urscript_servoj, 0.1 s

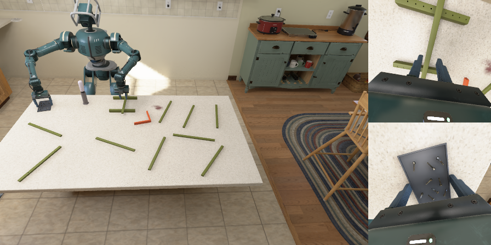R joints 81 48 -100 73 89 -71 11, 535 -338 14, 0 0 -100, 26 -97 0, 96. L joints 89 38 -101 61 98 -89 -158, 553 312 97, -17 0 -99, -1 100 1, 34. Torso joints 343. Base. Camera 2133 647 1150, -76 9 -64, 7 100 5
servoj([1.4055, 0.8308, -1.7529, 1.2702, 1.5512, -1.2472, 0.1887]) # right
rq_move(33) # right
servoj([1.5579, 0.6630, -1.7542, 1.0562, 1.7159, -1.5599, -2.7537]) # left
rq_move(176) # left
set_torso([0.343])
set_base([0.000, 0.000, 0.0000])

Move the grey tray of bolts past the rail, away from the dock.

servoj([1.4207, 0.8437, -1.7476, 1.2941, 1.5512, -1.2647, 0.1983]) # right
rq_move(70) # right
servoj([1.5694, 0.6716, -1.7491, 1.1033, 1.7170, -1.5636, -2.6484]) # left
